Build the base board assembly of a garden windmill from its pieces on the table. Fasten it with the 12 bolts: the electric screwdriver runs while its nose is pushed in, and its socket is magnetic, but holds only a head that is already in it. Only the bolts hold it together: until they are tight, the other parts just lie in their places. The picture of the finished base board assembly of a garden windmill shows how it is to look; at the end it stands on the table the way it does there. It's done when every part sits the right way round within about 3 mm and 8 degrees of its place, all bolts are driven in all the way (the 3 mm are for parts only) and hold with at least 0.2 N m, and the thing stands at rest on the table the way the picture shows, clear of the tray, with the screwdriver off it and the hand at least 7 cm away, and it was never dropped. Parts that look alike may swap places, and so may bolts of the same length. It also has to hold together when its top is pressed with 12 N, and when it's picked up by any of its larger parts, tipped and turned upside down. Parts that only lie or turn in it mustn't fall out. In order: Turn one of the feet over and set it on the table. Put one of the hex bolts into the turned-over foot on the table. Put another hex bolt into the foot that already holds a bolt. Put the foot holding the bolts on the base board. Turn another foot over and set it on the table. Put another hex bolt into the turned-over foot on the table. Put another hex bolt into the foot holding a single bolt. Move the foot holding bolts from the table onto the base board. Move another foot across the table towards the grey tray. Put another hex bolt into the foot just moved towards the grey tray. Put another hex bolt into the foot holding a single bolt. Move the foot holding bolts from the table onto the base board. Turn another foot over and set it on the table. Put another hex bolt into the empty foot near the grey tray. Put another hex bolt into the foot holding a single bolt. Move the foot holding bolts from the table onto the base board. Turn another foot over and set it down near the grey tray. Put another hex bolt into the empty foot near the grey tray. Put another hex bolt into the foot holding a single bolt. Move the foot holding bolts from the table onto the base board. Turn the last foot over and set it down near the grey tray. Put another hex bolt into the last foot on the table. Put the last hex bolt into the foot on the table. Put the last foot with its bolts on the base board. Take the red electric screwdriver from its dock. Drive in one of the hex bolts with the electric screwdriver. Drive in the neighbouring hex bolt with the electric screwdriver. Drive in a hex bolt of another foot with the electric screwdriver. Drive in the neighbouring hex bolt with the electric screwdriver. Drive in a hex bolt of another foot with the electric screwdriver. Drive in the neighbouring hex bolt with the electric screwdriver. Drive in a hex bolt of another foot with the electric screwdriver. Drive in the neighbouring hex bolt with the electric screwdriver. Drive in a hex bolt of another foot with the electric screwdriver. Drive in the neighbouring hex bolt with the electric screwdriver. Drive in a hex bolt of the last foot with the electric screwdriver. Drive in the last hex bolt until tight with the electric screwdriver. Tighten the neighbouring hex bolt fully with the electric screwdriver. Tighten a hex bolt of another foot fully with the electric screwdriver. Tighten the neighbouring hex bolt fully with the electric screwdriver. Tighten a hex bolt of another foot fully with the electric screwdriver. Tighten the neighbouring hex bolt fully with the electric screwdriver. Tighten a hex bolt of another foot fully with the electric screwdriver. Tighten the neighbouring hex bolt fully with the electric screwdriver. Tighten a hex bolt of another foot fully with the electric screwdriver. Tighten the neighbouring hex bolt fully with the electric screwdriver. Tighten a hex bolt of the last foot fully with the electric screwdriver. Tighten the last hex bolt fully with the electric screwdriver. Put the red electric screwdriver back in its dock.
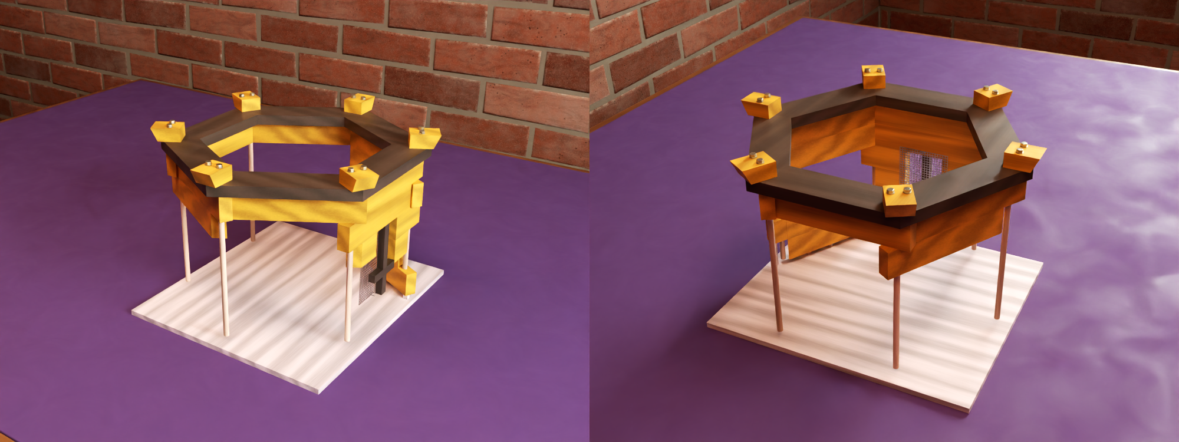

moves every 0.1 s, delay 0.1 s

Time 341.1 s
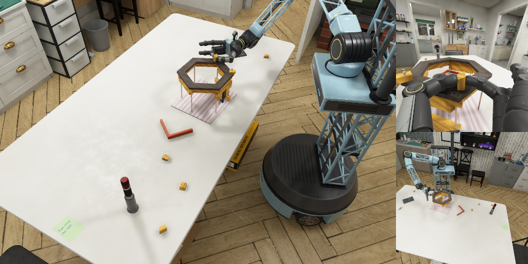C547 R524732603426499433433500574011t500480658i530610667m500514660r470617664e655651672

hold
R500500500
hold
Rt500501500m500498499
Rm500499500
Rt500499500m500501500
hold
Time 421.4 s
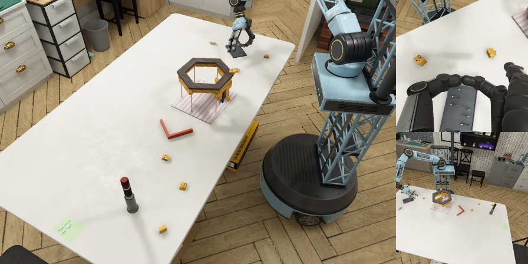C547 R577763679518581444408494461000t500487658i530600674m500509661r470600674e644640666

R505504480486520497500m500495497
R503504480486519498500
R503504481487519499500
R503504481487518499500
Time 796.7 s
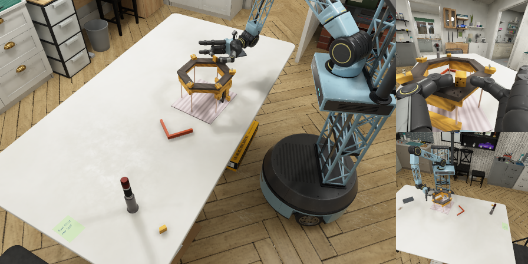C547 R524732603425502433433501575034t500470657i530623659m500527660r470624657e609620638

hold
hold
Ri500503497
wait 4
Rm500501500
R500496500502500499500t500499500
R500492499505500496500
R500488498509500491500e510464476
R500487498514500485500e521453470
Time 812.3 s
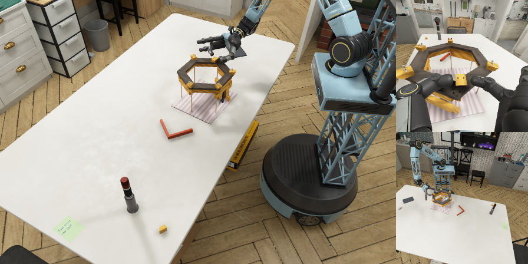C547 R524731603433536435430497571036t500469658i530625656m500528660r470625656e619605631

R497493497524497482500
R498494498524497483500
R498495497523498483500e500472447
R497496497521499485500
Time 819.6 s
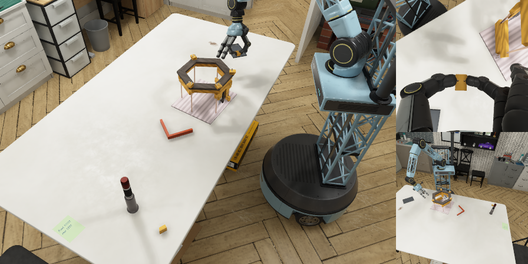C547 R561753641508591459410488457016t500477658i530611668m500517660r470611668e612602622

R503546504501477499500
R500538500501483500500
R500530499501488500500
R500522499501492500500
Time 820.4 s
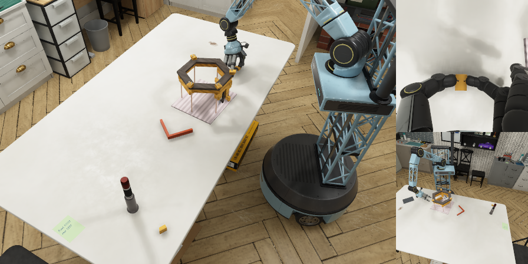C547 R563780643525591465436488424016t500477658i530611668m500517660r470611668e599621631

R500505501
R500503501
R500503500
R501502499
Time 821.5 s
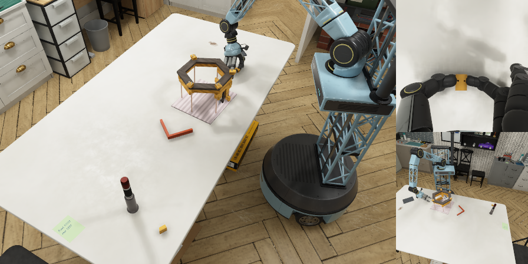C547 R563783643524591466437488424016t500477657i530611668m500517660r470611667e599623632

hold
Rt500498500m500502500
Rt500498500r500501499
Rt500496500m500503500r500502499
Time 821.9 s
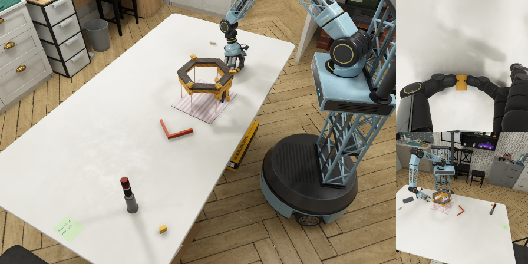C547 R563783643524591466437488424018t500477657i530611668m500518661r470612668e599623632

Rt500492501i500505497m500508500
Rt500489501i500509493m500509500r500504497
Rt500489501i500510492r500505496
Ri500505496r500510492
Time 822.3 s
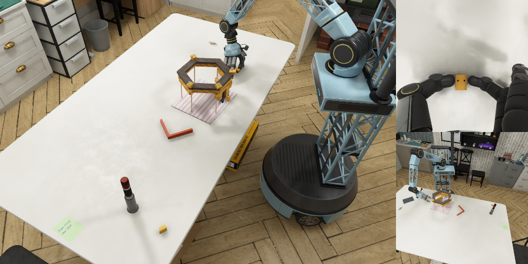C547 R563783643524591466437488424029t500472657i530616664m500525661r470614666e599623631

Rt500493502r500509492
Ri500505496m500500499
Rt500496503i500505496
Rt500498503i500504496
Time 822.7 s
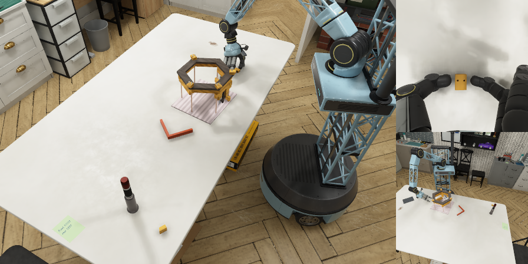C547 R563783643524591466437489423039t500466657i530621660m500528660r470624658e598623631

hold
Rt500499502i500504497
Rt500499502
Rt500499502
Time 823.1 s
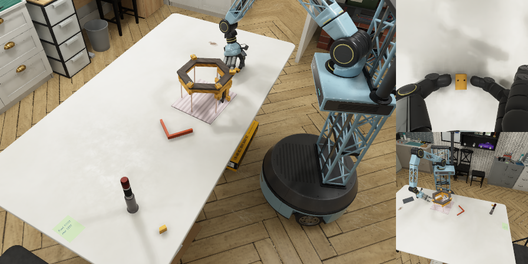C547 R563782643525591466437489423038t500466658i530623659m500527660r470624657e598622631

Rt500500502i500501499
hold
Rt500500502
Rt500500502
Rt500500502
hold
Rt500500501
hold
Rt500501501
hold
hold
hold
Rt500501500
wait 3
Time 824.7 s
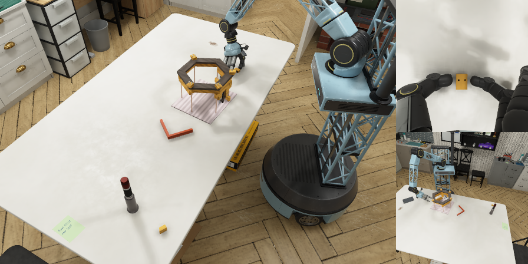C547 R563782643525591466437489424036t500469658i530625657m500527660r470624657e598622631

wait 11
R500500499
R501494501
R501488505500498500500t500503500m500498500
R502484514501494501500t500506499m500494500
R502485523502489502500t500509499m500491500
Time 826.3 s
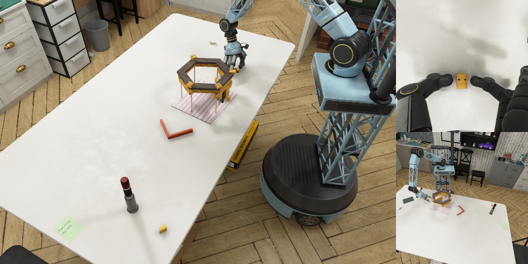C547 R564780644525591467437489423035t500469658i530625657m500527660r470624657e599621631

R501486531503481504500t500511499m500489500
R501489534505475506500t500509500m500495500e505491496
R502491533505472507500m500496500
R503493530504471507500t500497499i500498502m500497499r500498502
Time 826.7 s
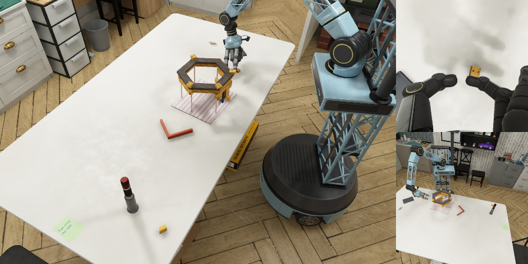C547 R564774656527594477459489409014t500479658i530625657m500517660r470624657e602617630

R503495530504470508500t500497499i500494505m500496499r500495505
R502496529503470509500t500498499i500493506m500496499r500493506
R502495529502470509500i500494505r500492506
R503495530501470509500t500502500i500494505r500496503
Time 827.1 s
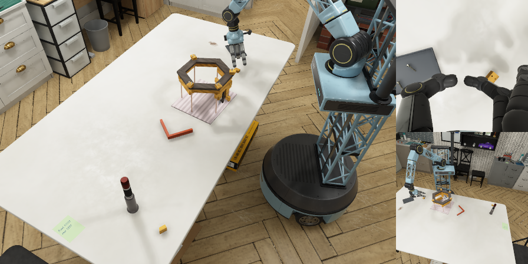C547 R565772669522597492503492400012t500478657i530620661m500514659r470621661e608614632

R503496531500471509500r500495504
R503497532499471509500i500497502r500495504
R503497536498471508500t500503501i500505496m500503502r500502498
R504497536497473507500i500510492r500511491
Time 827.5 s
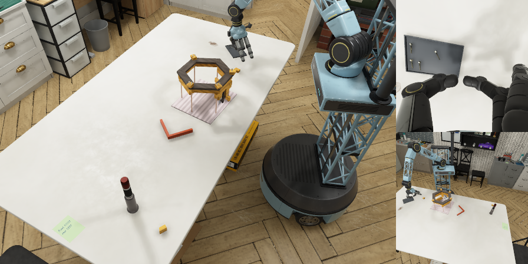C547 R566771682511599500546495411009t500480657i530614666m500512659r470614666e620613640

R503499533497479506500i500510492e535516530
R503503526498486505500m500501500e531518528
R502507518499493503500
R502509510e510513513
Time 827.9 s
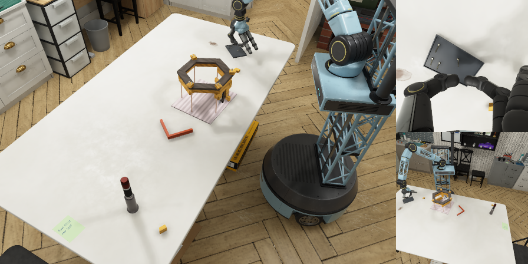C547 R568770696503600498572496430009t500482658i530624658m500515660r470624658e634620651

R500507503
hold
hold
hold
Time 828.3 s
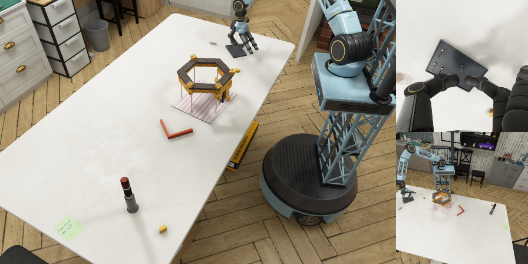C547 R568773699502600498573497432009t500482658i530624658m500515660r470625657e636623655

hold
hold
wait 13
R502503501
R504508503e506508508
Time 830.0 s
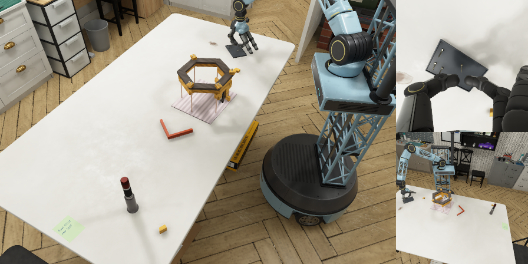C547 R568773699502600498573497432009t500482658i530624658m500515660r470625657e636623655

R505512505e511514512
R505513505e513516514
R504512503e511515512
R502511502500499500500
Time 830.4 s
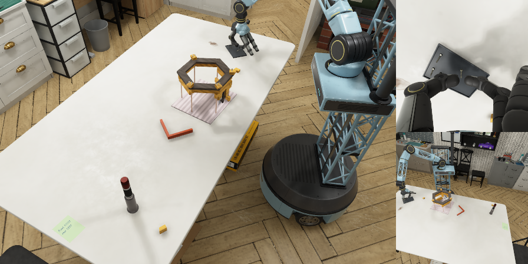C547 R570777700502600498573497432009t500483658i530624658m500515660r470625657e640628659

R502509501
R501507501500500500500
R501505500
R500504500
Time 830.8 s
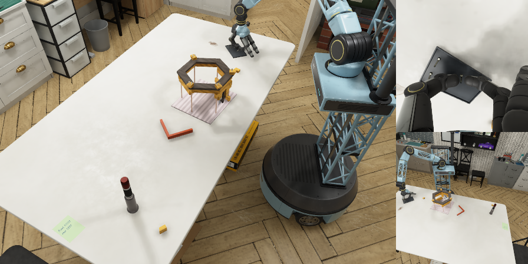C547 R571781701503600498573496432009t500483658i530624658m500515660r470625657e641631661

R500503500
R500502500
hold
R500500500
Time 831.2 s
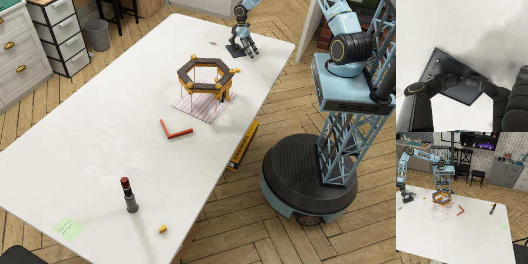C547 R571783701503600498573496432009t500483658i530624658m500515660r470625657e641632662

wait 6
Rt500502500m500499500
Rt500505500m500495500
hold
Rt500505500m500495500
Rt500504500m500495500
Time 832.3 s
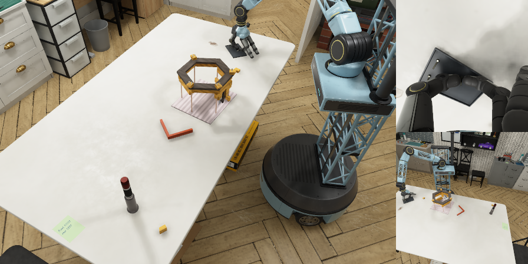C547 R571783701503600498573497432002t500486658i530624658m500511660r470625657e641632662

Rt500504500
Rt500500498i500499500m500497498r500499501
Rt500501498i500497503r500496503
Ri500496503r500495505
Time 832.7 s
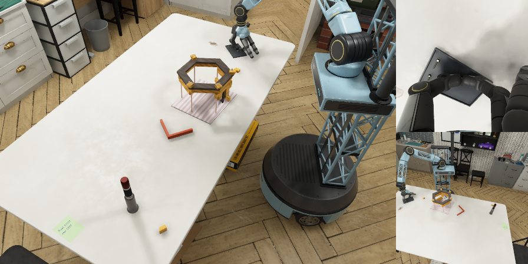C547 R571782701502600498573497432000t500488659i530623658m500510661r470625657e641632661

Ri500497502r500494505
Rt500501499i500498502r500493506
Ri500494504r500494504
R500498500t500502498i500493505m500496497
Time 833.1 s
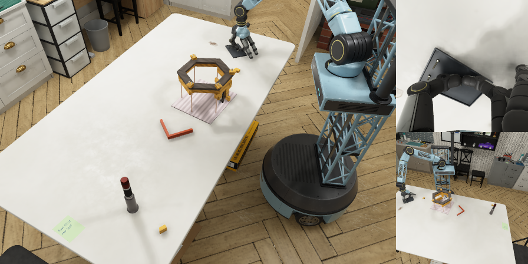C547 R571783701503600498573497432000t500487658i530618662m500510660r470618663e641632662

R500495500i500493505
R500492500t500503498i500492505m500495497r500501499e505497500
R500489500i500492505r500503498
R500490500m500495498r500503498
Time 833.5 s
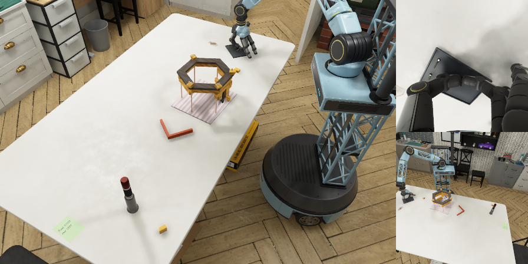C547 R571781701502600498573497432000t500487658i530610668m500510660r470609670e642631661

Ri500494503
hold
Ri500496502r500501499
hold
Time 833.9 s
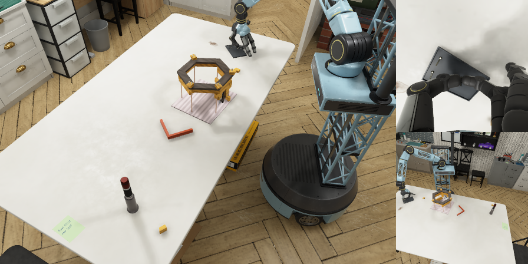C547 R571778701502600498573497432000t500487658i530602673m500509660r470610669e643630661

hold
R500499500
hold
hold
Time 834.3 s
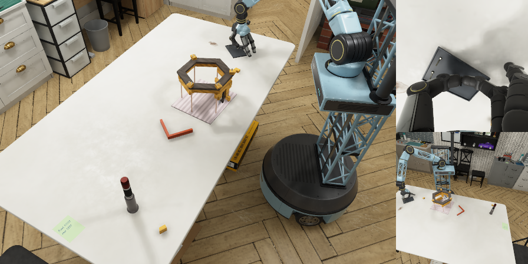C547 R571778701503600498573497432000t500487658i530600674m500509660r470606671e643630661

Rm500495497
hold
hold
hold
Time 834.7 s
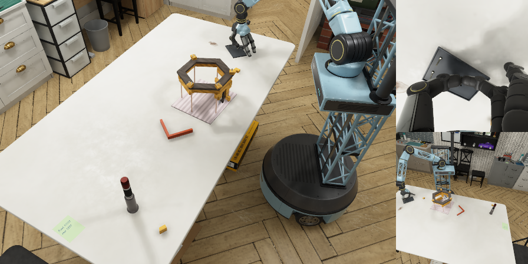C547 R571778701502600498573497432000t500487658i530600674m500509660r470606671e643630661

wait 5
Rt500503499
hold
hold
hold
hold
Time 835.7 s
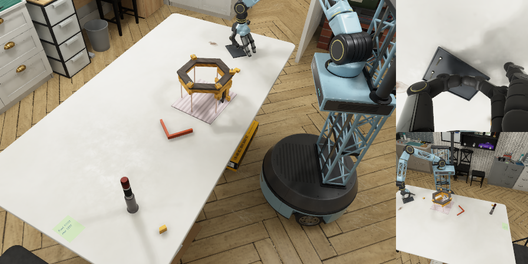C547 R571778701502600498573497432000t500487658i530600674m500509660r470606671e643630661

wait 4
R500496496500501499500
R499491492501504499500
R497488487503510497500
R496489483505516494500
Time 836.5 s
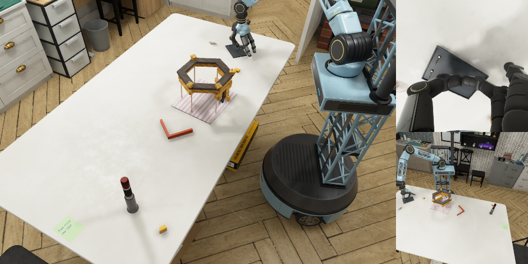C547 R571777700503600498571496430000t500487658i530600674m500509660r470606671e642628660

R495491480505520492500
R495492480505521492500
R497492482505521491500
R497493483504522490500
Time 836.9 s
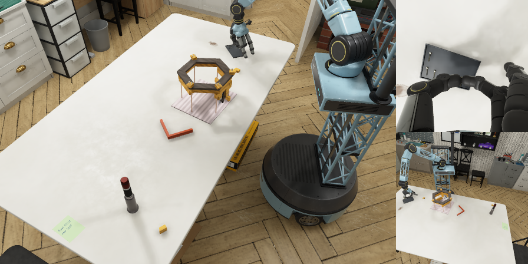C547 R569772692512599503550496414000t500487658i530600674m500509660r470606671e630620651

R496493484503522489500
R496494485502523489500
R496495486501523489500
R496494486501523489500
